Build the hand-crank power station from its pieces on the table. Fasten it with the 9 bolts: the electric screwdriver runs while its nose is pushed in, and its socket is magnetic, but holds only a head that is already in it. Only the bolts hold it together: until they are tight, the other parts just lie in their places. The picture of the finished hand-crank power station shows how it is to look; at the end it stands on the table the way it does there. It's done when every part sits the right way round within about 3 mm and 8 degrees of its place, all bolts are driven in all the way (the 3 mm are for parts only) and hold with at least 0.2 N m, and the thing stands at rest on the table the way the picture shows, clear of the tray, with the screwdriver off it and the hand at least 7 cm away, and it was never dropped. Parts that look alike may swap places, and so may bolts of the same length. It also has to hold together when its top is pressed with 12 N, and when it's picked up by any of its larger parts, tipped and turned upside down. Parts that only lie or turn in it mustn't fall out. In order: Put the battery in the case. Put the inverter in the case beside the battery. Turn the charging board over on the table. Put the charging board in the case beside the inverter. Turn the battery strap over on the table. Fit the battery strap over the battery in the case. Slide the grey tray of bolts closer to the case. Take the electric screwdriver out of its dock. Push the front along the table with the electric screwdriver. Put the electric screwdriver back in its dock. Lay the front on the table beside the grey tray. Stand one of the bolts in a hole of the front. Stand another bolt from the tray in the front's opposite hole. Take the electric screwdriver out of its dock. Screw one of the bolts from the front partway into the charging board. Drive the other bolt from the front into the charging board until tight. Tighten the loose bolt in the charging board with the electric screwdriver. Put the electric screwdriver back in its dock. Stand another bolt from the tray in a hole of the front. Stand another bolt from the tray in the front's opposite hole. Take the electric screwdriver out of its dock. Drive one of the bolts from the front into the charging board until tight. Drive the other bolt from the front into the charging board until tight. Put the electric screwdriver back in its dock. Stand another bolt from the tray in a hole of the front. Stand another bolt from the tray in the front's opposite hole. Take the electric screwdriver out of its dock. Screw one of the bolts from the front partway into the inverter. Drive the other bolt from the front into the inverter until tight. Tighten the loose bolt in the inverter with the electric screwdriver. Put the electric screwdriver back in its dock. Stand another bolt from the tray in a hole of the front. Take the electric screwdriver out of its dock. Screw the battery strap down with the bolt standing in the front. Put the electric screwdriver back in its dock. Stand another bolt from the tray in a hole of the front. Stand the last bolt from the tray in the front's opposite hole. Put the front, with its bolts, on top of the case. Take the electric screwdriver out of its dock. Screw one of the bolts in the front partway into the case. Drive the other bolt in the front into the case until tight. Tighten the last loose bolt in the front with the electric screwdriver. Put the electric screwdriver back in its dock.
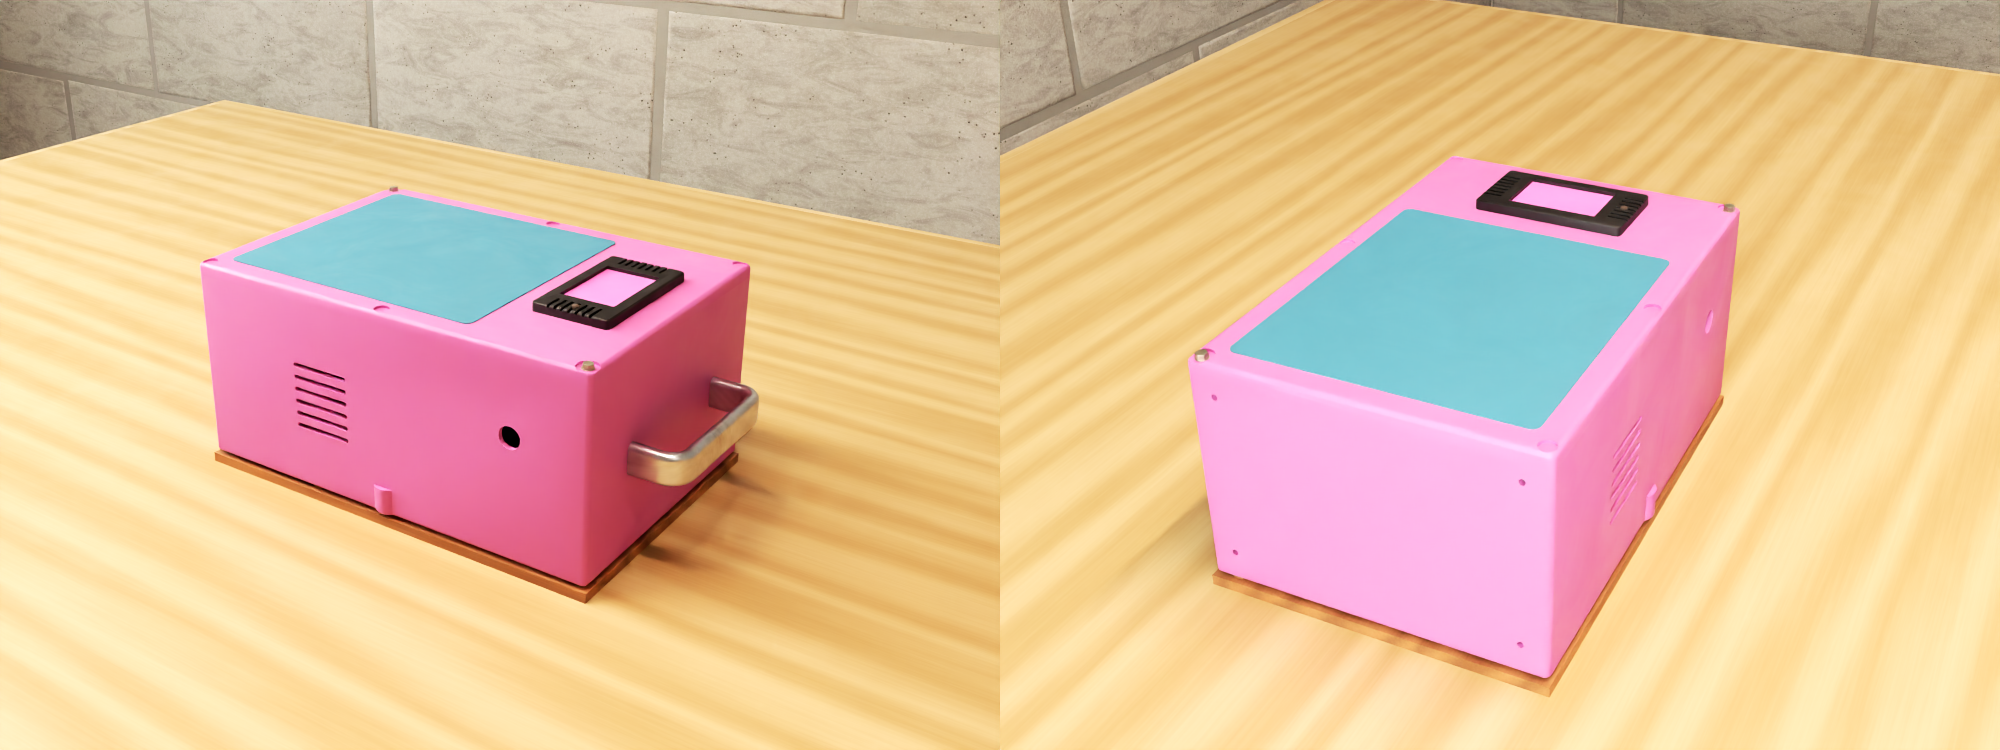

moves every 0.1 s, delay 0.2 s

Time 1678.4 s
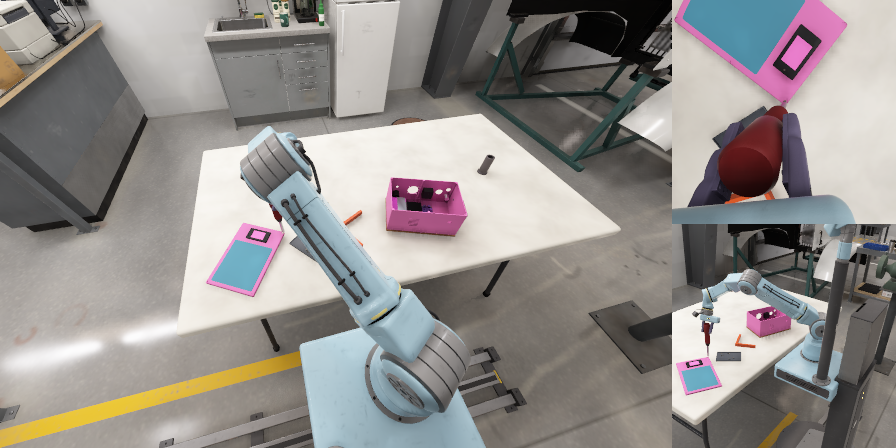C551 R443655396464592481447496584034e474570335

R500502501
R500501500
R501501500
R501501501500505500500
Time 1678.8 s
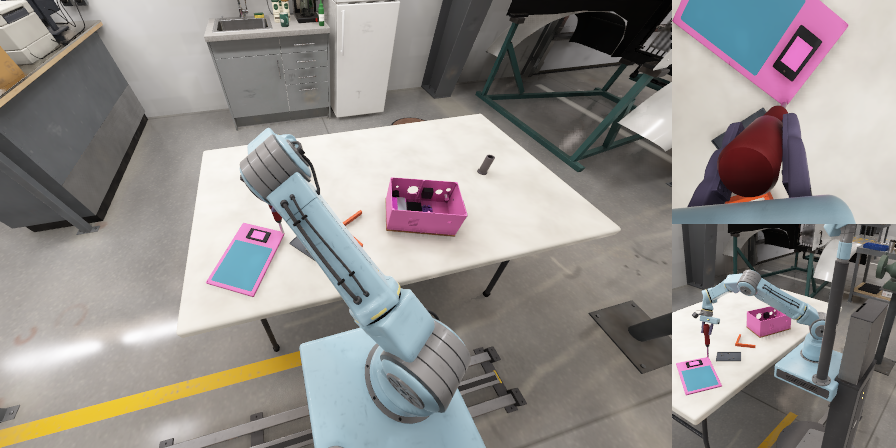C551 R443656396464591481447496585034e474571335

R501501503500513501500e494500494
R501501503500518501500
R501500501500519500500
R503499501501519500500
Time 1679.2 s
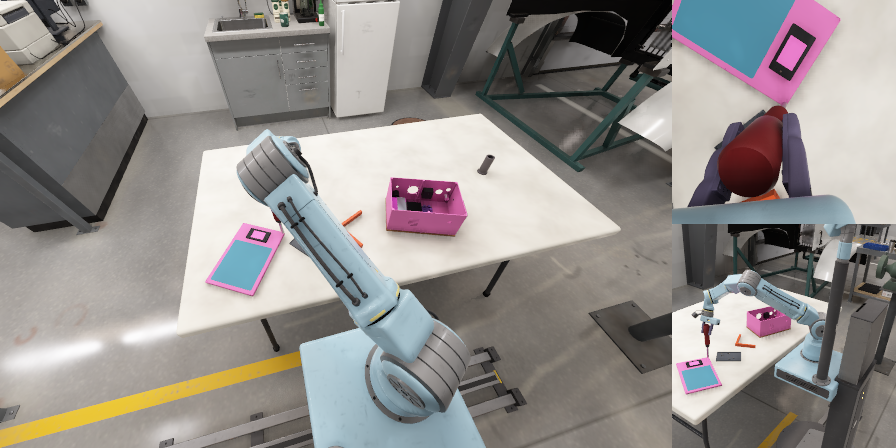C551 R443656397460591489464496593034e472570333

R504499501500518501500
R505500502500518501500
R504500503500518500500
R503499503500518500500
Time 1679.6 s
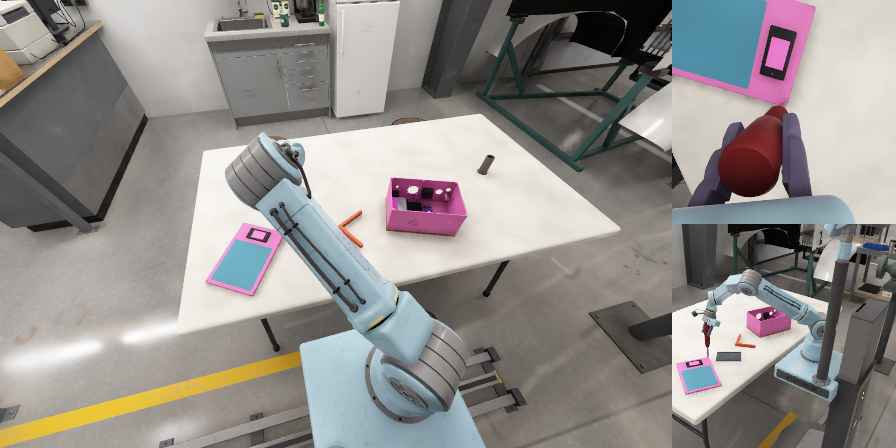C551 R444656398457590499488495599034e470568328

R502499502501518500500
R502499501501519500500
R503499499501519500500
R504499500501518501500
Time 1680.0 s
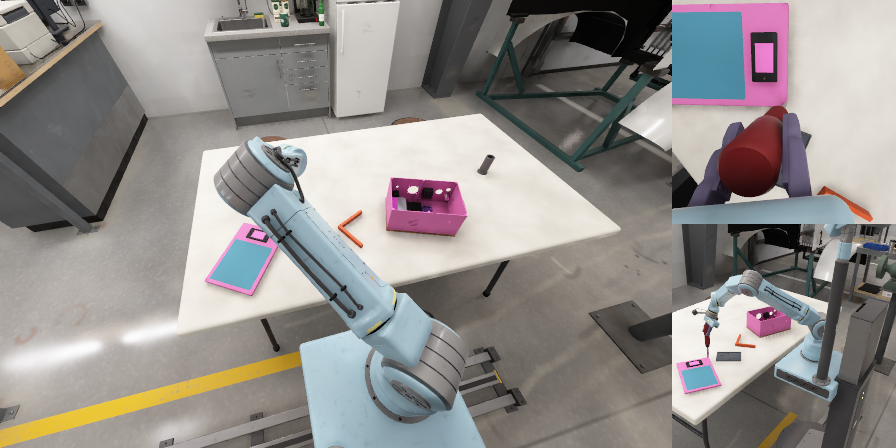C551 R445656399458590513520495598034e466567324

R505499501500518501500
R504499501500513500500
R501500501
hold
